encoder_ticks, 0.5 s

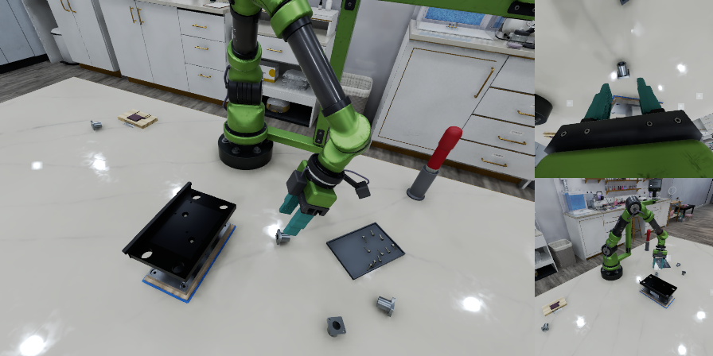R joints -20 27 40 117 -60 70 126, 256 226 75, 17 -30 -94, 87 50 0, 46. Camera 607 294 500, -70 -25 -67, -38 92 6
1822,2351,2499,3383,1361,2847,3477,46

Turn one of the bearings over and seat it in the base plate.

2106,2299,2601,3438,1631,2648,3232,46
